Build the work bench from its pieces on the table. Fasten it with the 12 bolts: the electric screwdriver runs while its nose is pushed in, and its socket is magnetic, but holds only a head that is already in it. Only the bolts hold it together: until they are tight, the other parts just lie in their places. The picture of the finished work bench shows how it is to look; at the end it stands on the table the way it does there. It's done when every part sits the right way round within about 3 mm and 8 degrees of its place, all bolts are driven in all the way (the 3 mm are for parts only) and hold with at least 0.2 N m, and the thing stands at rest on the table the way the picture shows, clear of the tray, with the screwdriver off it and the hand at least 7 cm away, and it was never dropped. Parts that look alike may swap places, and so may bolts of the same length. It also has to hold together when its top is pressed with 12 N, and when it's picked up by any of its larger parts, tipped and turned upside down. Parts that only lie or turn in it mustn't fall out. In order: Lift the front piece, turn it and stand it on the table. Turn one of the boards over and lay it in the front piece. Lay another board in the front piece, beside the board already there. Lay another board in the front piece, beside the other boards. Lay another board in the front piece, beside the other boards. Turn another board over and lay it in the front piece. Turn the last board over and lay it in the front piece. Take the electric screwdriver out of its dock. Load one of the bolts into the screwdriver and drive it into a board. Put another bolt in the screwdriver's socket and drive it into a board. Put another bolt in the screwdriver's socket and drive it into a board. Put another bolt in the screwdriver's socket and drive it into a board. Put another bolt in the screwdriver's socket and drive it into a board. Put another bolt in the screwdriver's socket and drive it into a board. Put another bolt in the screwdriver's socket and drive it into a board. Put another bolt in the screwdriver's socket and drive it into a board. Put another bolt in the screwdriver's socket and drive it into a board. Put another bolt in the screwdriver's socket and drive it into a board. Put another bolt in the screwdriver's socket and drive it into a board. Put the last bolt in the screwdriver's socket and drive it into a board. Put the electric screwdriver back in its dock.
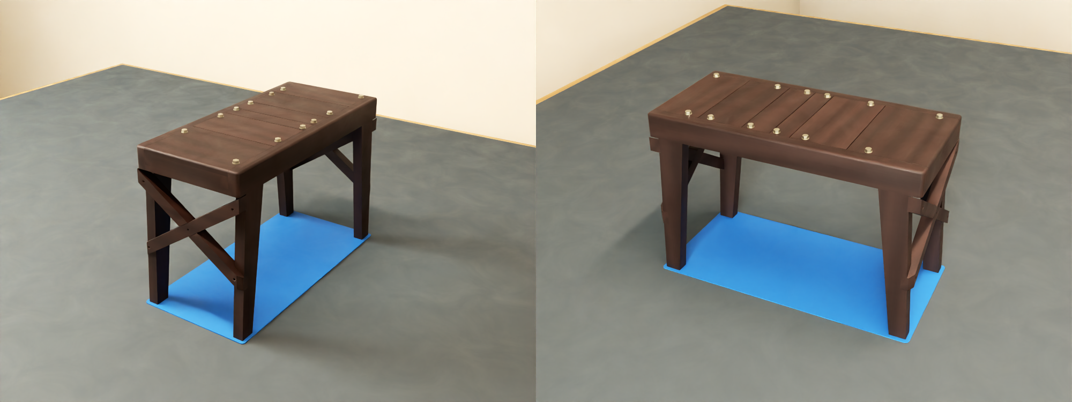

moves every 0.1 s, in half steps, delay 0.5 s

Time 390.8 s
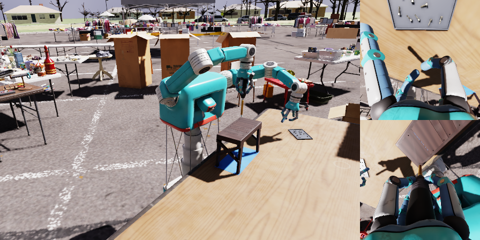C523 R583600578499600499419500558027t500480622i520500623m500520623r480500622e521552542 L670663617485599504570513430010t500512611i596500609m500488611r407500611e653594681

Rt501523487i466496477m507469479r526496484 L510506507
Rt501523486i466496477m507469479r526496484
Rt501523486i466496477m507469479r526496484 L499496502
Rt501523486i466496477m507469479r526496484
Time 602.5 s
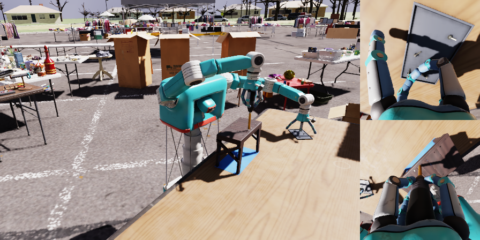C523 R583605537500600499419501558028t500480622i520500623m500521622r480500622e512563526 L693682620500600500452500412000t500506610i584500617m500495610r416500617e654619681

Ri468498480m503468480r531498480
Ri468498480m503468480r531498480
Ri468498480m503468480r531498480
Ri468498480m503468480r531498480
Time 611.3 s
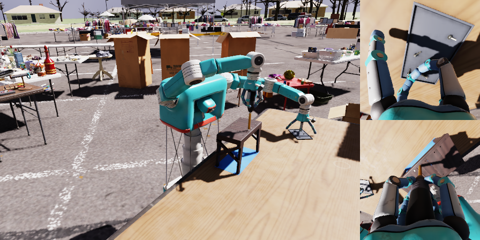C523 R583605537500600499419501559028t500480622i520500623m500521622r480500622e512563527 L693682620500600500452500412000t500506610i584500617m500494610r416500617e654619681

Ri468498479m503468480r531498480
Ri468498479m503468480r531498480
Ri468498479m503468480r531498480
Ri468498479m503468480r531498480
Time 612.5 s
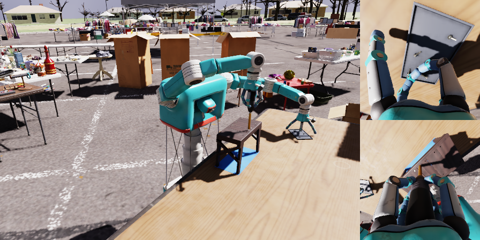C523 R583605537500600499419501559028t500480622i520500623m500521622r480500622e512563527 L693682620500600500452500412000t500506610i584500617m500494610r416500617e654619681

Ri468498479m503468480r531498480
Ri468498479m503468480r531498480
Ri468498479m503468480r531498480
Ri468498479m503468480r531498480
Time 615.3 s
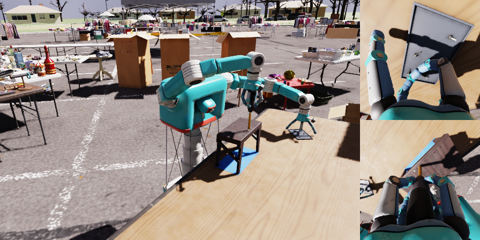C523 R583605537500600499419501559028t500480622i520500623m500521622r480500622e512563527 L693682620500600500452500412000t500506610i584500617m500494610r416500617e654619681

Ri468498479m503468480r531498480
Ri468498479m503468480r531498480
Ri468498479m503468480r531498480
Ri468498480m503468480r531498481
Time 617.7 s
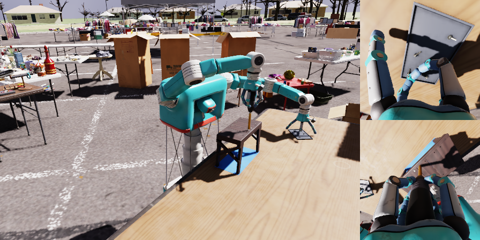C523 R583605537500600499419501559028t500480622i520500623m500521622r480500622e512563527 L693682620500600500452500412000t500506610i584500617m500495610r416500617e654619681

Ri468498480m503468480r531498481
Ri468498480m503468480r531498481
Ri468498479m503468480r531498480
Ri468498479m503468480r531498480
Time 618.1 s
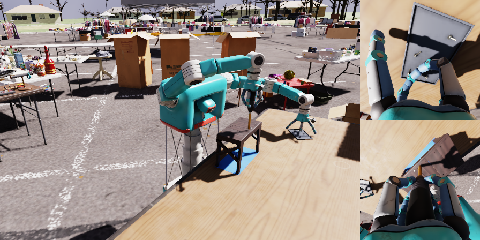C523 R583605537500600499419501559028t500480622i520500623m500521622r480500622e512563527 L693682620500600500452500412000t500506610i584500617m500495610r416500617e654619681

Ri468498480m503468480r531498481
Ri468498480m503468480r531498481
Ri468498479m503468480r531498480
Ri468498479m503468480r531498480
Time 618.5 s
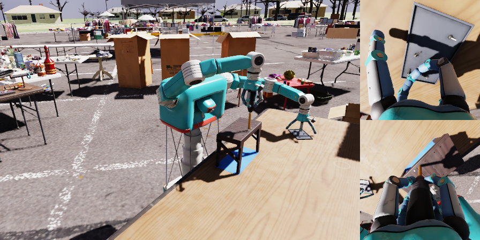C523 R583605537500600499419501559028t500480622i520500623m500521622r480500622e512563527 L693682620500600500452500412000t500506610i584500617m500495610r416500617e654619681

Ri468498480m503468480r531498481
Ri468498480m503468480r531498481
Ri468498480m503468480r531498481
Ri468498479m503468480r531498480
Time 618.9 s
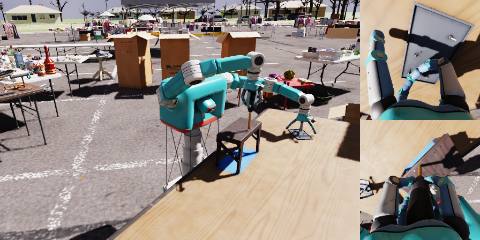C523 R583605537500600499419501559028t500480622i520500623m500521622r480500622e512563527 L693682620500600500452500412000t500506610i584500617m500495610r416500617e654619681

Ri468498479m503468480r531498480
Ri468498479m503468480r531498481
Ri468498480m503468480r531498481
Ri468498480m503468480r531498481
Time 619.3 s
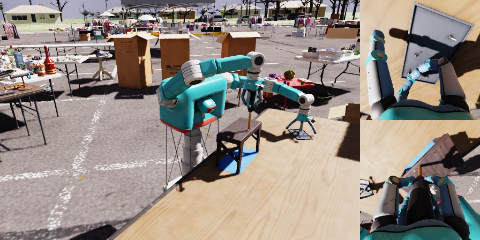C523 R583605537500600499419501559028t500480622i520500623m500521622r480500622e512563527 L693682620500600500452500412000t500506610i584500617m500495610r416500617e654619681

Ri468498480m503468480r531498481
Ri468498479m503468480r531498481
Ri468498479m503468480r531498481
Ri468498480m503468480r531498481
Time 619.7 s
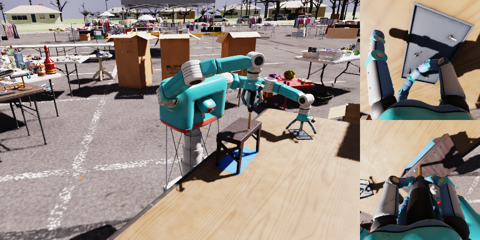C523 R583605537500600499419501559028t500480622i520500623m500521622r480500622e512563527 L693682620500600500452500412000t500506610i584500617m500495610r416500617e654619681

Ri468498479m503468480r531498480
Ri468498479m503468480r531498481
Ri468498479m503468480r531498481
Ri468498480m503468480r531498481
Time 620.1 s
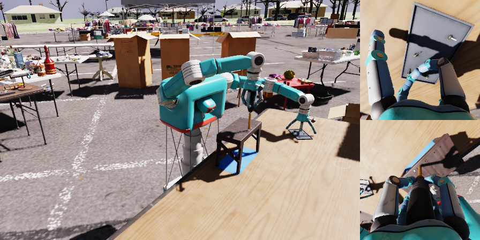C523 R583605537500600499419501559028t500480622i520500623m500521622r480500622e512563527 L693682620500600500452500412000t500506610i584500617m500495610r416500617e654619681

Ri468498480m503468480r531498481
Ri468498479m503468480r531498481
Ri468498479m503468480r531498481
Ri468498479m503468480r531498481
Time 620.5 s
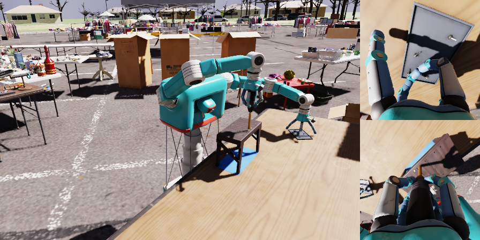C523 R583605537500600499419501559028t500480622i520500623m500521622r480500622e512563527 L693682620500600500452500412000t500506610i584500617m500495610r416500617e654619681

Ri468498479m503468480r531498481
Ri468498479m503468480r531498481
Ri468498480m503468480r531498481
Ri468498480m503468480r531498481
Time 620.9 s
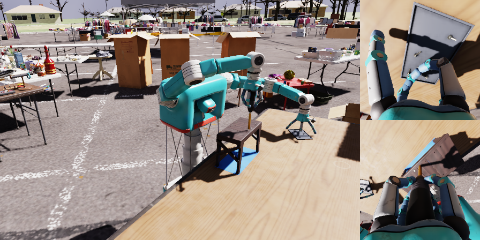C523 R583605537500600499419501559028t500480622i520500623m500521622r480500622e512563527 L693682620500600500452500412000t500506610i584500617m500495610r416500617e654619681

Ri468498479m503468480r531498481
Ri468498479m503468480r531498481
Ri468498479m503468480r531498481
Ri468498479m503468480r531498481
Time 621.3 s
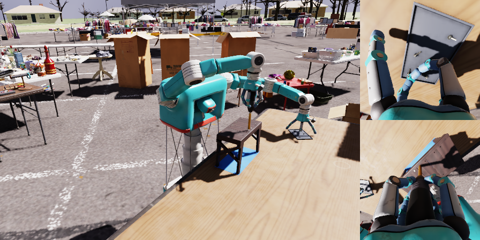C523 R583605537500600499419501559028t500480622i520500623m500521622r480500622e512563527 L693682620500600500452500412000t500506610i584500617m500495610r416500617e654619681

Ri468498479m503468480r531498481
Ri468498480m503468480r531498481
Ri468499479m503468480r531498481
Ri468499479m503468480r531498481
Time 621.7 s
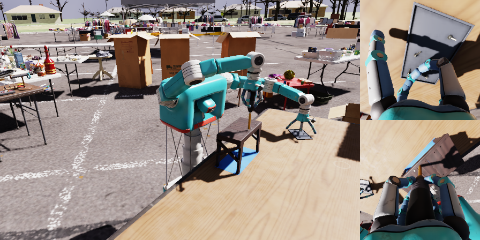C523 R583605537500600499419501559028t500480622i520500623m500521622r480500622e512563527 L693682620500600500452500412000t500506610i584500617m500495610r416500617e654619681

Ri468499479m503468480r531498481
Ri468499480m503468480r531499481
Ri468499479m503468480r531499481
Ri468499479m503468480r531499481
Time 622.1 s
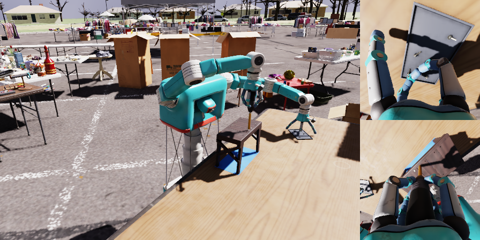C523 R583605537500600499419501559028t500480622i520500623m500521622r480500622e512563527 L693682620500600500452500412000t500506610i584500617m500495610r416500617e654619681

Ri468499479m503468480r531499481
Ri468499479m503468480r531499481
Ri468499479m503468480r531499481
R498508499i468499479m503468480r531499481
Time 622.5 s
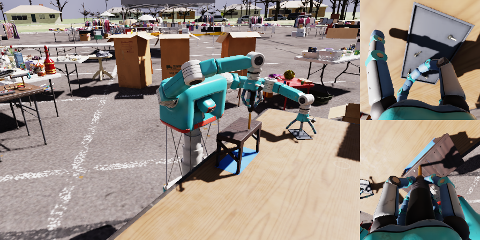C523 R583605537500600499419501559028t500480622i520500623m500521622r480500622e512563527 L693682620500600500452500412000t500506610i584500617m500495610r416500617e654619681

R498504499i468499479m503468480r531499481
R500500500i468499479m503468480r531499481
R499498502i468499479m503468480r531499481
Ri468499479m503468480r531499481
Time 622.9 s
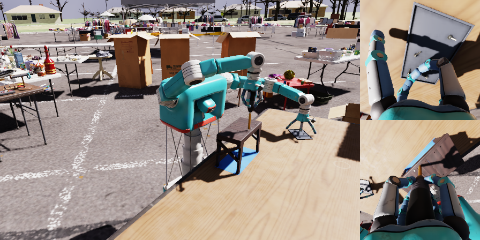C523 R583605537500600499419501559028t500480622i520500623m500521622r480500622e512563527 L693682620500600500452500412000t500506610i584500617m500495610r416500617e654619681

R497500500i468499479m503468480r531499481
Ri468499479m503468480r531499481
Ri468499479m503468480r531499481
Ri468499479m503468480r531499481
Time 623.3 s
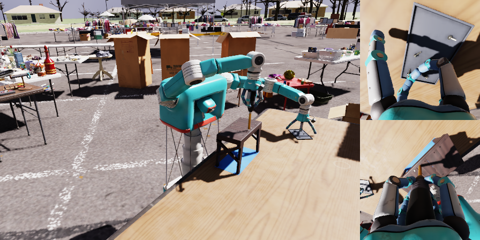C523 R583605537500600499419500559028t500480622i520500623m500521622r480500622e512563527 L693682620500600500452500412000t500506610i584500617m500495610r416500617e654619681

Ri468499479m503468480r531499481
Ri468499479m503468480r531499481
Ri468499479m503468480r531499481
R500502503i468499479m503468480r531499481
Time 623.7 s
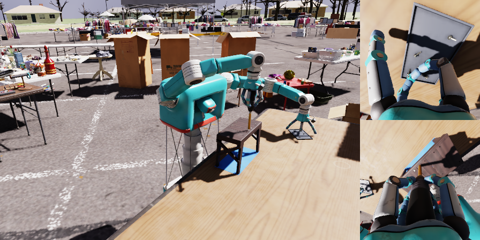C523 R583604537500600499419500559028t500480622i520500623m500521622r480500622e512562527 L693682620500600500452500412000t500506610i584500617m500495610r416500617e654619681

Ri468499479m503468480r531499481
R502502504i468499479m503468480r531499481
Ri468499479m503468480r531499480
R501502506i468499479m503468480r531499480
Ri468499479m503468480r531499480
R501500506i468499479m503468480r531499480
Ri468499479m503468480r531499480
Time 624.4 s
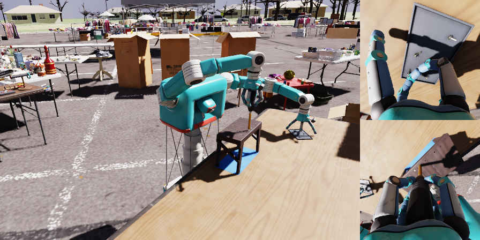C523 R583605537500600499419500559028t500480622i520500623m500521622r480500622e513563527 L693682620500600500452500412000t500506610i584500617m500495610r416500617e654619681

Ri468499479m503468480r531499480
R499502502i468499479m503468480r531499480
Ri468499479m503468480r531499480
Ri468499480m503468480r531499480
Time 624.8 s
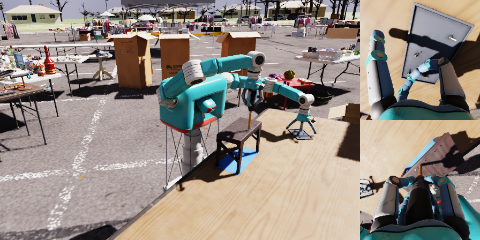C523 R584604538499600499419500559028t500480622i520500623m500521622r480500622e513562528 L693682620500600500452500412000t500506610i584500617m500495610r416500617e654619681

Ri468499480m503468480r531499480
Ri468499480m503468480r531499480
Ri468499479m503468480r531499480
Ri468499479m503468480r531499480
Ri468499480m503468480r531499480
Ri468499480m503468480r531499480
Ri468499480m503468480r531499480
Ri468499480m503468480r531499480
Ri468499480m503468480r531499480
Ri468499480m503468480r531499480
Ri468499480m503468480r531499480
Ri468499480m503468480r531499480
Ri468499480m503468480r531499480
Ri468499480m503468480r531499480
Ri468499480m503468480r531499480
Ri468499480m503468480r531499480
Ri468499480m503468480r531499480
Ri468499480m503468480r531499480
Ri468499480m503468480r531499480
Ri468499480m503468480r531499480
Ri468499480m503468480r531499480
Ri468499480m503468480r531499480
Ri468499480m503468480r531499480
Ri468499480m503468480r531499480
Ri468499480m503468480r531499480
Ri468499480m503468480r531499480
Ri468499480m503468480r531499480
Ri468499480m503468480r531499480
Ri468499480m503468480r531499480
Ri468499480m503468480r531499480
Ri468499480m503468480r531499480
Ri468499480m503468480r531499480
Ri468499480m503468480r531499480
Ri468499480m503468480r531499480
Ri468499480m503468480r531499480
Ri468499480m503468480r531499480
Ri468499480m503468480r531499480
Ri468499480m503468480r531499480
Ri468499480m503468480r531499480
Ri468499480m503468480r531499480
R498502499i468499480m503468480r531499480
R498504499501500498500i468499480m503468480r531499480
R497506498504500498500i468499480m503468480r531499480
R495506496504500498500i468499480m503468480r531499480
R497506498504500498500i468499480m503468480r531499480
R497506500504500498500i468499480m503468480r531499480
R499506502504500498500i468499480m503468480r531499480
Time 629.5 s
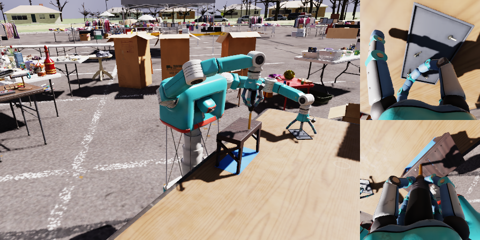C523 R584605538500600499419500559028t500480622i520500623m500521622r480500622e513563527 L693682620500600500452500412000t500506610i584500617m500495610r416500617e654619681

Ri468499480m503468480r531499480
R500504503504500498500i468499480m503468480r531499480
Ri468499480m503468480r532499479
Ri468499480m503468480r532499479
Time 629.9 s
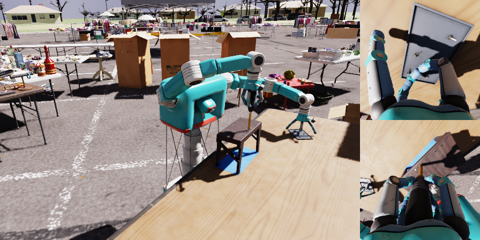C523 R583605537502600502419500559028t500480622i520500623m500521622r480500622e512563526 L693682620500600500452500412000t500506610i584500617m500495610r416500617e654619681

R500506503504500498500i468499480m502468480r532499479
Ri468499480m502468480r532499479
R500504503i468499481m502468480r532499479
Ri469499481m502468480r532499479
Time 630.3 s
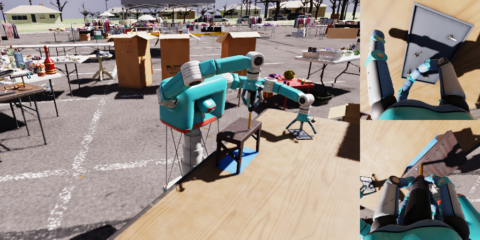C523 R584605537503600503419500559028t500480622i520500622m500521622r480500622e511563526 L693682620500600500452500412000t500506610i584500617m500495610r416500617e654619681

Ri469499481m502468480r532499479
Ri469499481m502468480r532499479
Ri469499481m502468480r532499479
Ri469499481m502468480r532499479
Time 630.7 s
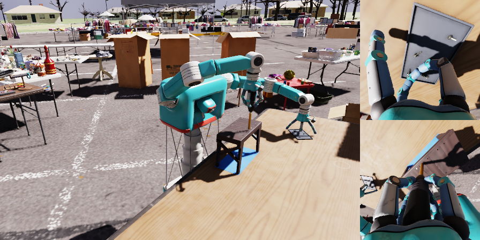C523 R584605538504600505419500559028t500480622i520500622m500521622r480500623e511564525 L693682620500600500452500412000t500506610i584500617m500495610r416500617e654619681

Ri469499481m502468480r532499478
Ri469499481m502468480r532499478
Ri469499481m502468480r532499478
Ri469499481m502468480r532499478
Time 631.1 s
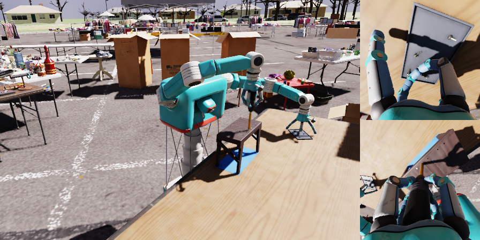C523 R584605538504600504419500559028t500480622i520500622m500521622r480500623e511564525 L693682620500600500452500412000t500506610i584500617m500495610r416500617e654619681

Ri469499481m502468480r532499478
Ri469499481m502468480r532499478
Ri469499481m502468480r532499478
Ri469499481m502468480r532499478
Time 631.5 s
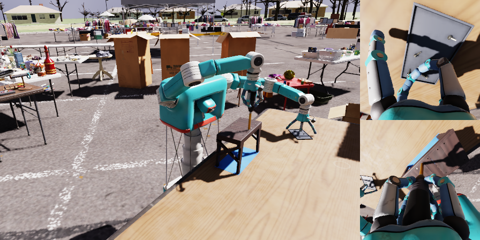C523 R584605538504600504419500559028t500480622i520500622m500521622r480500623e511564525 L693682620500600500452500412000t500506610i584500617m500495610r416500617e654619681

Ri469499481m502468480r532499478
Ri469499481m502468480r532499478
Ri469499481m502468480r532499478
Ri469499481m502468480r532499478
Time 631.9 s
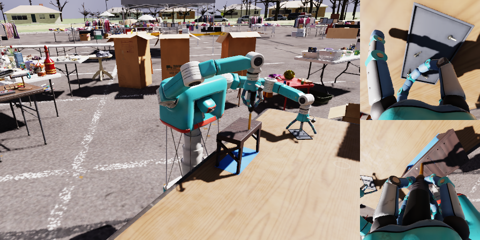C523 R584605538504600505419500559028t500480622i520500622m500521622r480500623e511564525 L693682620500600500452500412000t500506610i584500617m500495610r416500617e654619681

Ri469499481m502468480r532499478
Ri469499481m502468480r532499478
Ri469499481m502468480r532499478
Ri469499481m502468480r532499478
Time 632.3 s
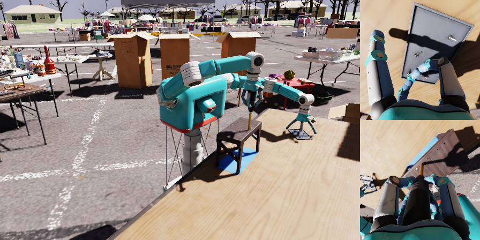C523 R584605538504600505419500559028t500480622i520500622m500521622r480500623e511564525 L693682620500600500452500412000t500506610i584500617m500495610r416500617e654619681

Ri469499481m502468480r532499478
Ri469499481m502468480r532499478
Ri469499482m502468480r533499478
Ri469499482m502468480r533499478
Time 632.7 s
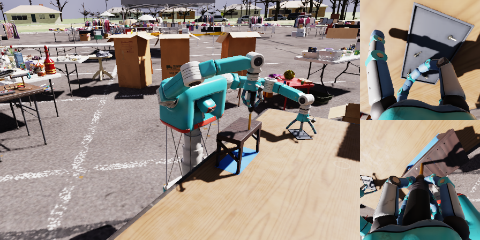C523 R584605538504600505419500559028t500480622i520500622m500521622r480500623e511564525 L693682620500600500452500412000t500506610i584500617m500495610r416500617e654619681

Ri469499482m502468480r533499478
Ri469499482m502468480r533499478
Ri469499482m502468480r533499478
Ri469499482m502468480r533499478
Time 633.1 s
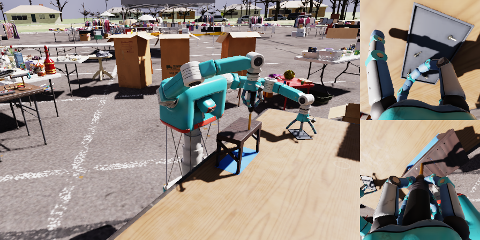C523 R584605538504600505419500559028t500480622i520500622m500521622r480500623e511564525 L693682620500600500452500412000t500506610i584500617m500495610r416500617e654619681

Ri469499482m502468480r533499478
Ri469499482m502468480r533499478
Ri469499482m502468480r533499478
Ri469499482m502468480r533499478
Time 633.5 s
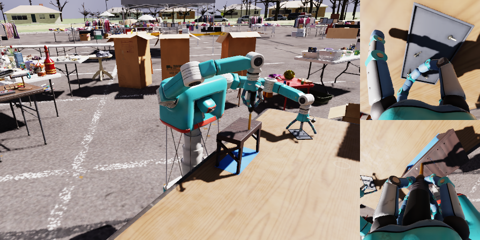C523 R584605538504600505419500559028t500480622i520500622m500521622r480500623e511564525 L693682620500600500452500412000t500506610i584500617m500495610r416500617e654619681

Ri469499482m502468480r533499478
Ri469499482m502468480r533499478
Ri469499482m502468480r533499477
Ri469499482m502468480r533499477
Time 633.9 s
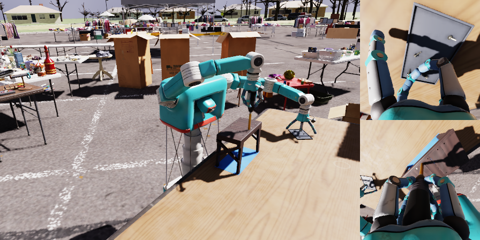C523 R584605538504600505419500559028t500480622i520500622m500521622r480500623e511564525 L693682620500600500452500412000t500506610i584500617m500495610r416500617e654619681

Ri469499482m502468480r533499477
Ri469499482m502468480r533499477
Ri469499482m502468480r533499477
Ri469499482m502468480r533499477
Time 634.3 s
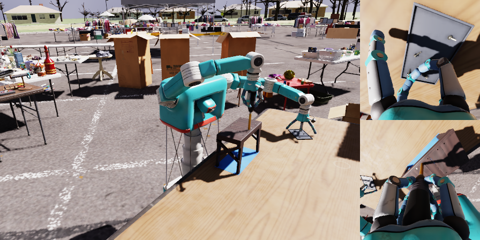C523 R584605538504600505419500559028t500480622i520500622m500521622r480500623e511564525 L693682620500600500452500412000t500506610i584500617m500495610r416500617e654619681

Ri469499482m502468480r533499477
Ri469499482m502468480r533499477
Ri469499482m502468480r533499477
Ri469499482m502468480r533499477
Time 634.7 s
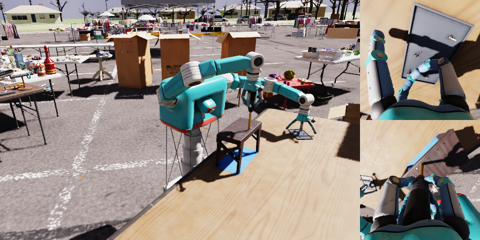C523 R584605538504600505419500559028t500480622i520500622m500521622r480500623e511564525 L693682620500600500452500412000t500506610i584500617m500495610r416500617e654619681

Ri469499482m502468480r533499477
Ri469499482m501468480r533499477
Ri469499482m501468480r533499477
Ri469499482m501468480r533499477
